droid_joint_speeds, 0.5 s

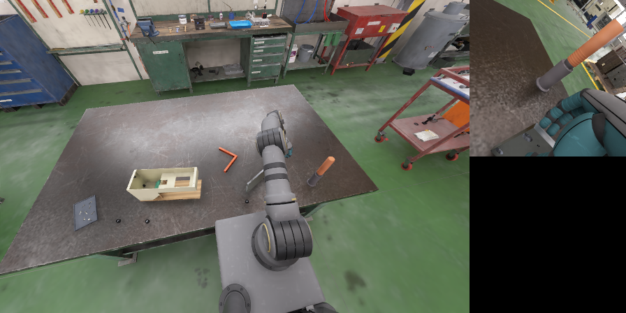R joints 5 69 -26 56 -4 82 129, 484 -228 860, -1 0 -100, -85 -52 0, 32, tips 13 17 104, 18 62 105, 3 62 105. Torso joints 588. Base. Camera 12 144 1551, 58 -12 -81, -20 -98 0

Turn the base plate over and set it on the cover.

[0.00, 0.01, 0.00, 0.00, 0.00, -0.01, 0.00, 0.66, 0.000, 0.008, 0.000, 0.000, -0.008, 0.000, 0.000, -0.008, 0.001, 0.000, 0.000, 0.000, 0.000]
